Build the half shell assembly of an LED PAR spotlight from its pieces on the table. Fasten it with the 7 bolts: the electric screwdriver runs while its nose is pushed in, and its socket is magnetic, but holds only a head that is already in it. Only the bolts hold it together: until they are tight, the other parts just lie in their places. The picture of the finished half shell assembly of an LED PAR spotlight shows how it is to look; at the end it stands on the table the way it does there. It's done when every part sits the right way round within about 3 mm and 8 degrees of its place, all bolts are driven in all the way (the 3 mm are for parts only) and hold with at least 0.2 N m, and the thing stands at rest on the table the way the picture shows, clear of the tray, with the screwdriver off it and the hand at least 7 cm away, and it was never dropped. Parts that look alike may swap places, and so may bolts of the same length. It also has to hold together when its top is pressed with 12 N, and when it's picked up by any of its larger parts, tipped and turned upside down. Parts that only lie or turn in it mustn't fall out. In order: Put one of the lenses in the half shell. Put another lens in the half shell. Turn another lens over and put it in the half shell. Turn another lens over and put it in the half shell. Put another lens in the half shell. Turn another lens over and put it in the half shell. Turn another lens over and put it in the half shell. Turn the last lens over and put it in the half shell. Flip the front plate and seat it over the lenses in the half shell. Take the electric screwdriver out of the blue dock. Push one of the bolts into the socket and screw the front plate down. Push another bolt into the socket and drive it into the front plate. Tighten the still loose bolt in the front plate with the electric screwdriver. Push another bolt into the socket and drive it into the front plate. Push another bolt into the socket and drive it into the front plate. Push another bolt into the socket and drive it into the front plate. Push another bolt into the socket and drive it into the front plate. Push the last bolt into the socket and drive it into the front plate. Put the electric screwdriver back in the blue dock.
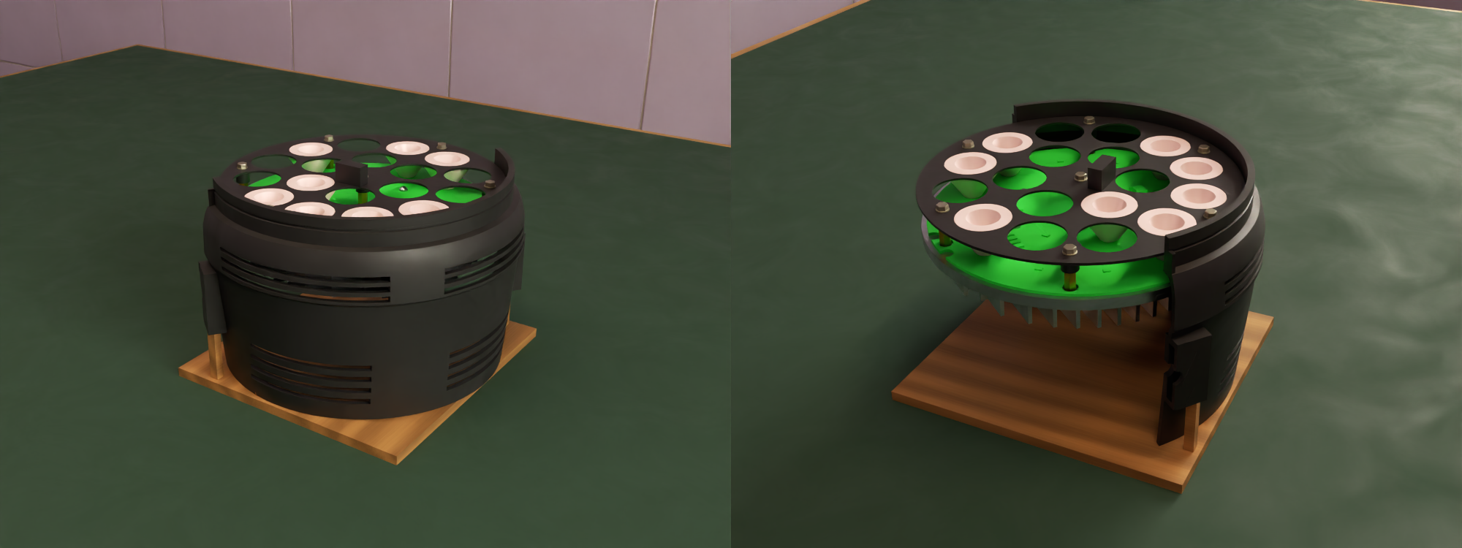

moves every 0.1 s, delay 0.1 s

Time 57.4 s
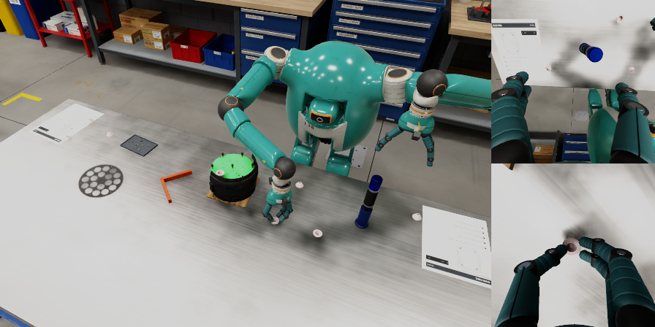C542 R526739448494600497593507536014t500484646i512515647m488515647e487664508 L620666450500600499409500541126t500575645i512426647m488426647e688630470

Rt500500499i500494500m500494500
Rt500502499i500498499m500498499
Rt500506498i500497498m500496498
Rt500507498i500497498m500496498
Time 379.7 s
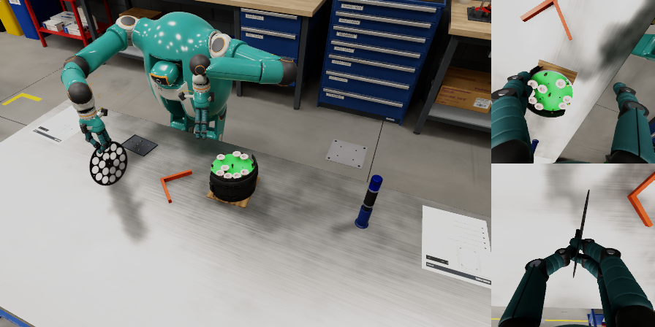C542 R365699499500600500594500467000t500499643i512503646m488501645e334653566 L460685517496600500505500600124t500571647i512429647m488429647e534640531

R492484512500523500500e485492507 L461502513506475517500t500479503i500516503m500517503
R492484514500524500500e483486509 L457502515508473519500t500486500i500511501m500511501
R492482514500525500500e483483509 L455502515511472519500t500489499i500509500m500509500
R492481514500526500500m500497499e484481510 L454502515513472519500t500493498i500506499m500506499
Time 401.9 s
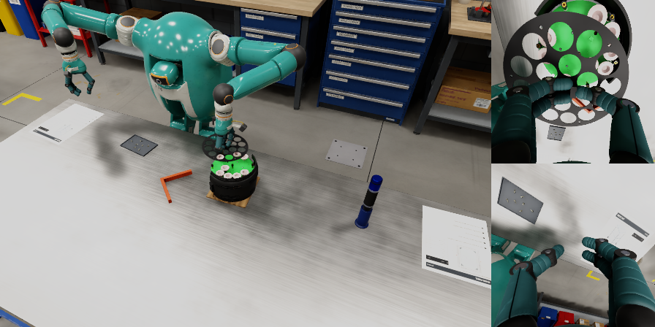C542 R326685577500600500400500494027t500477646i512521647m488521646e292624644 L481701499497600503466502406002t500511630i512491630m488491630e542631541

hold
hold
hold
hold
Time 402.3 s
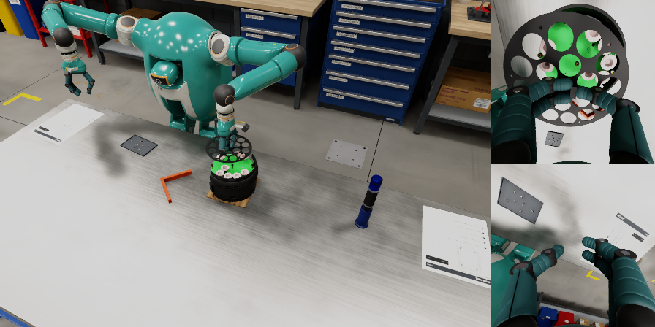C542 R326685577500600500400500494027t500477646i512521647m488521646e292624644 L483701498500600503467502406002t500511630i512491630m488491630e542632541

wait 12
L500502500
L500506500
L499513500
L499518499
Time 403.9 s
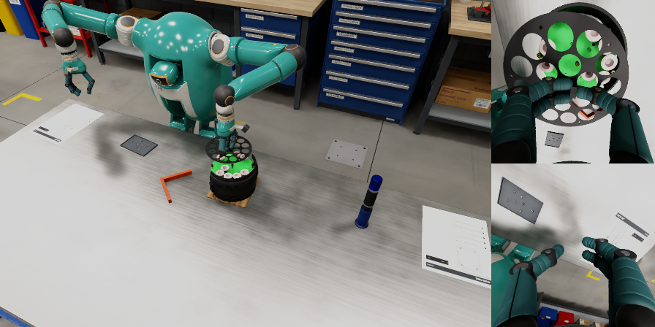C542 R326685577500600500400500494027t500477646i512521647m488521646e292624644 L483703498500600503467502406002t500511630i512491630m488491630e542633540

L500520499500499499500
L501520500
L500518500e498506496
Re501497501 L500514499
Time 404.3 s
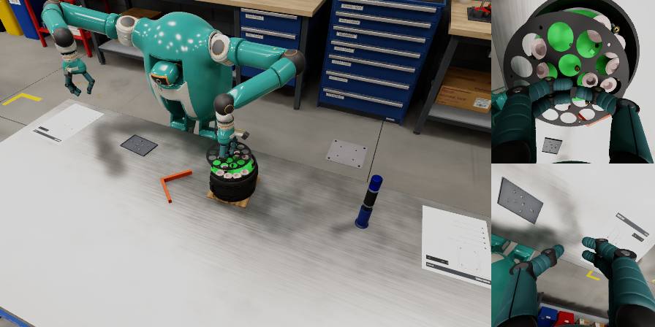C542 R326685577500600500400500494027t500477646i512521647m488521646e292624644 L483711498501600503468503405002t500511630i512491630m488491630e542636539

L501509497501500500500
R500496499499500500500 L504502493t500494496
L505507494
L504501492
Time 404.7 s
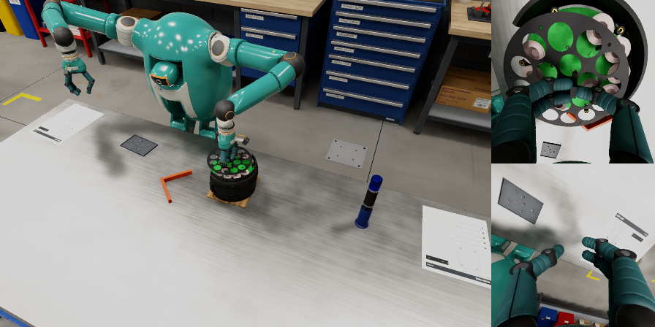C542 R326685577500600500400500493027t500477646i512521647m488521646e292623644 L484716497501600504468504405002t500511629i512491630m488491630e541639538

L504499493
L503499494
L503500495
L502500497
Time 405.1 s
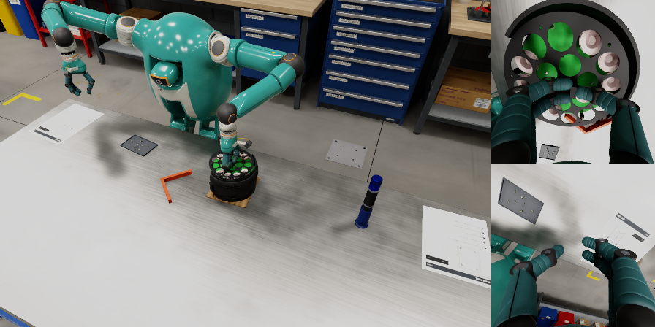C542 R326685577500600500400500493027t500477646i512521647m488521646e292623644 L485716494501600504468504405002t500511629i512491630m488491630e541639538

hold
hold
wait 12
L500500499500501500500
L500501499
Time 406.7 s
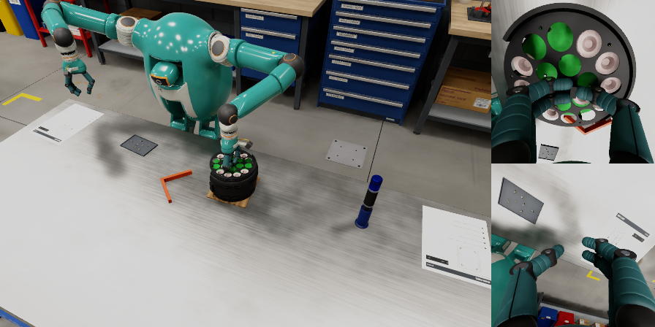C542 R326685577500600500400500494027t500477646i512521647m488521646e292623644 L486716493501600504468504405002t500511629i512491630m488491630e541639537

L500501499500501500500
L500501500
L500501500
L500501500
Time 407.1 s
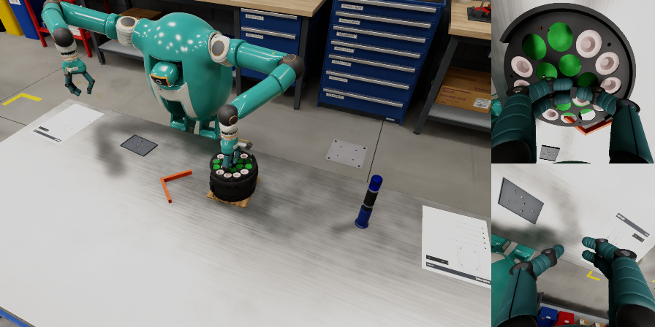C542 R326685577500600500400500493027t500477646i512521647m488521646e292623644 L486717493501600504466504406002t500511629i512491630m488491630e541640537

hold
L500501500
hold
L500500500t500493496m500506498
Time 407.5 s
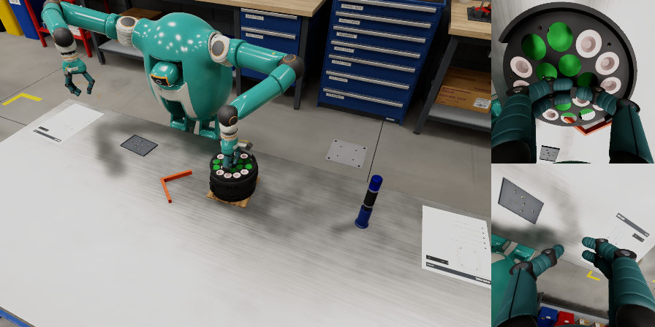C542 R326685577500600500400500493027t500477646i512521647m488521646e292623644 L486717493501600503466504406002t500511629i512492630m488492630e541640537

hold
hold
hold
Lm500506497
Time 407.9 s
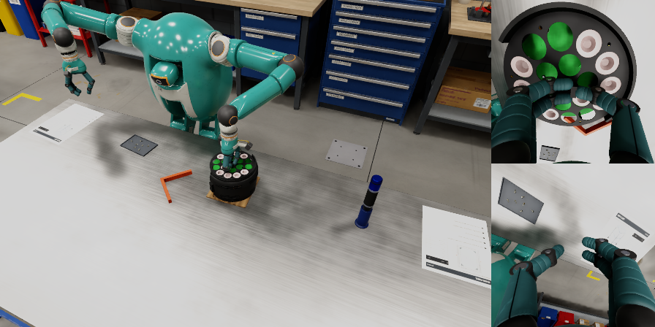C542 R326685577500600500400500493027t500477646i512521647m488521646e292623644 L486717493501600504466504406002t500511629i512492630m488492630e541640537

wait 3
Lt500494497i500505498m500505498
Lt500498499i500502499m500502499
Lt500501500i500499500m500499500
Lt500502500i500498500m500498500
Lt500504500i500496500m500496500
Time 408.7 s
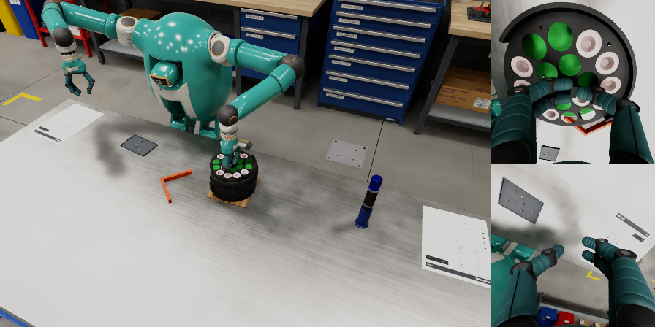C542 R326685577500600500400500493027t500477646i512521647m488521646e292623644 L486717493501600504466504406003t500511629i512492630m488491630e541640537

Lt500506500i500493500m500493500
hold
hold
Li500498500m500498500
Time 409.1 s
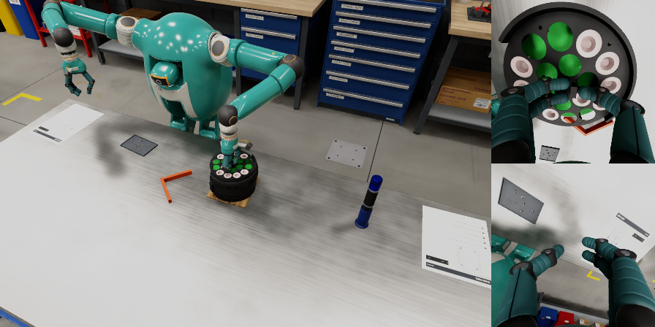C542 R326685577500600500400500493027t500477646i512521647m488521646e292623644 L486717493501600504466504406015t500517629i512485630m488485630e541640537

hold
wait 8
L500496500
L500491500
L500484501
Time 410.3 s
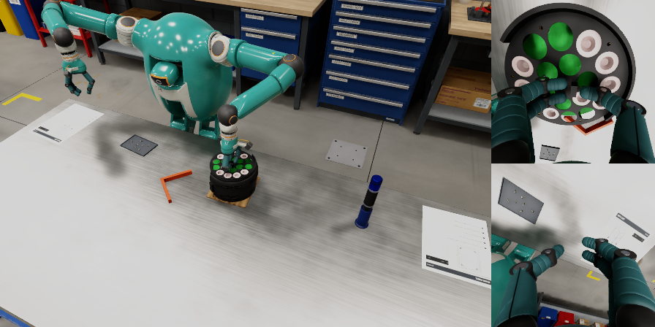C542 R326685577500600500400500494027t500477646i512521647m488521646e292623644 L486715493501600503466504406017t500518629i512484630m488484630e541639537

L500480502t500503500i500497500m500497500
L501482504t500505500i500495500m500495500
L503486507501500499500t500503500i500497500m500497500
L505492511502500499500t500509500i500490500m500490500
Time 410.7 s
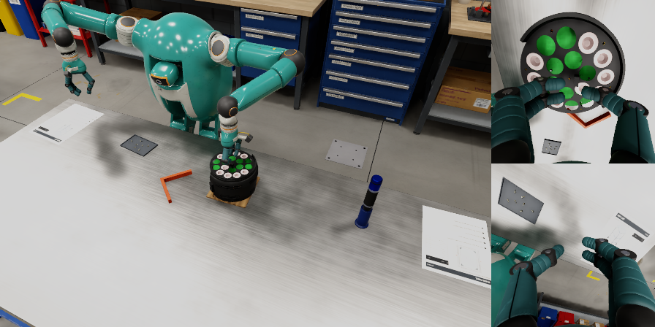C542 R326685577500600500400500494027t500477646i512521647m488521646e292623644 L486708495502600504466504406024t500521629i512480630m488480630e542635539

L506497514t500502500i500497500m500497500
L506500517502500499500t500509501i500491500m500491500
L506500517502500499500t500502500i500499500m500499500
L506500517503500499500t500508502i500491503m500491503
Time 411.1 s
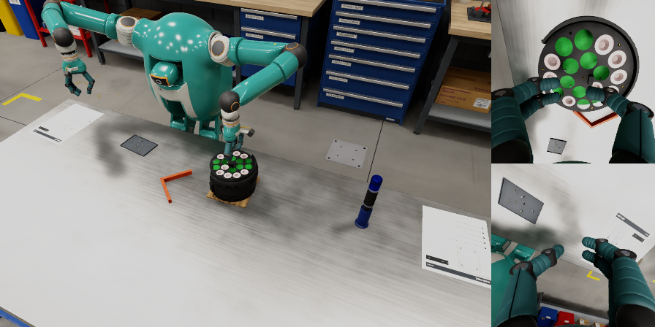C542 R326685577500600500400500494027t500477646i512521647m488521646e292623644 L489707501503600506467507406038t500529630i512473631m488473631e543630543

L506500517t500503502i500497502m500498502
L507500516502500499500t500506503i500491506m500491506
L507501516502500499500t500505504
L505503514502500500500t500510511i500491512m500491512
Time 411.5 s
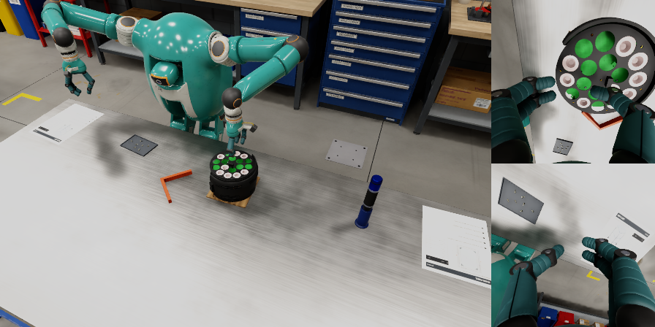C542 R326685577500600500400500494027t500477646i512521647m488521646e292623644 L492707508504599509467510406053t500535633i512465636m488465636e545625547

L504505510502500500500t500517512i500486509m500486509
L502506505t500521509i500481507m500481507
L501506502
L500504501i500491501m500491501
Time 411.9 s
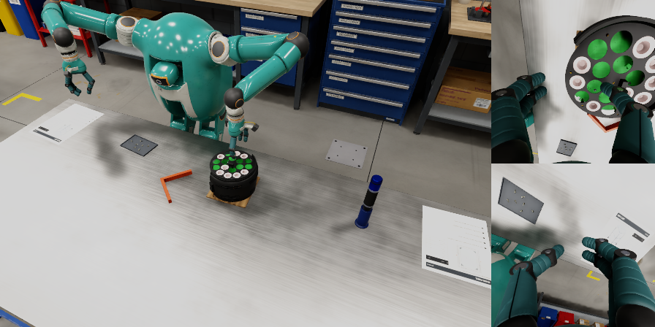C542 R326685577500600500400500494027t500477646i512521647m488521646e292623644 L493710511504599511467512406094t500556646i512445647m488446647e545624548

hold
L500501500
hold
hold
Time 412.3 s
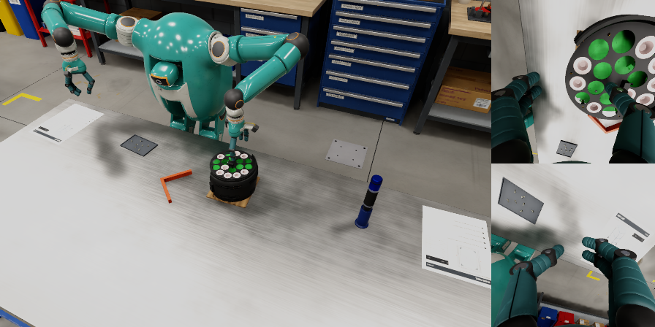C542 R326685577500600500400500494027t500477646i512521647m488521646e292623644 L493710512504599511467512406099t500558646i512442647m488442647e545625548

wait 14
L500501500
L500503500
L500504500
L500504500
hold
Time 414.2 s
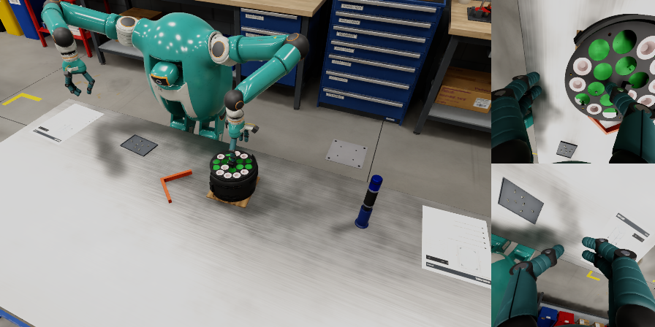C542 R326685577500600500400500494027t500477646i512521647m488521646e292623644 L493711512504599511467512406099t500558646i512442647m488442647e545625548

hold
hold
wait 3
Lt500501499
L499501499
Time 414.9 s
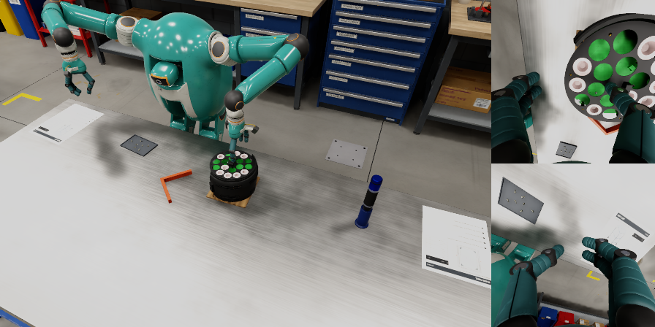C542 R326685577500600500400500494027t500477646i512521647m488521646e292623644 L493712512504599511467511406099t500559646i512442647m488442647e545625548

L499502499
hold
L500502500
L500503500t500502500
hold
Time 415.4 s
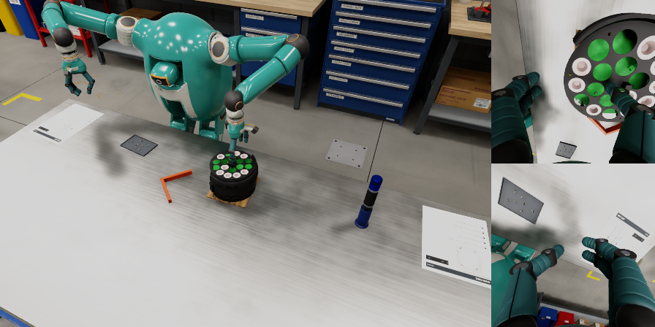C542 R326685577500600500400500494027t500477646i512521647m488521646e292623644 L492712511504599510467511406099t500558645i512442647m488442647e545625548

L500502501
Lt500502501
L500503501
hold
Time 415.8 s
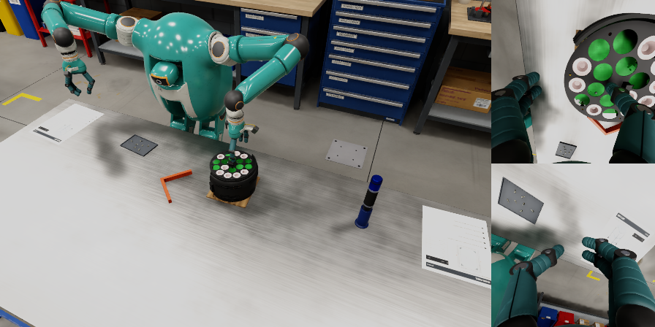C542 R326685577500600500400500493027t500477646i512521647m488521646e292623644 L492712511504599510467510406099t500559645i512442647m488442647e545625548

L501503499
L501503498t500502500
hold
hold
hold
